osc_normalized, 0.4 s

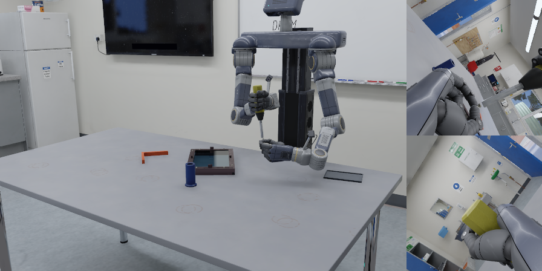R 547 162 339, 64 76 14, 76 -65 7, 0, tips 36 66 101, 20 35 71, 5 33 71, -9 29 68, -21 29 65. L 506 131 151, -24 -95 22, -97 24 0, 0, tips 18 -40 106, 19 -52 108, 6 -44 64, -10 -42 57, -22 -42 52. Base. Camera 1998 937 602, -78 -58 -24, -59 81 -2

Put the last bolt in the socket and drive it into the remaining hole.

[0.000, 0.000, 0.000, 0.000, 0.000, 0.000, 1.00, 0.000, 0.000, 0.000, 0.000, 0.000, 0.000, 0.000, 0.000, 0.000, 0.000, 0.000, 0.000, 0.000, 0.000, 0.000, 0.001, -0.014, 0.025, 0.000, 0.000, 0.000, 1.00, 0.002, -0.007, 0.001, 0.000, 0.000, 0.000, 0.000, 0.000, 0.000, 0.000, -0.005, -0.008, 0.000, 0.000, 0.000, 0.000, 0.000, 0.000]
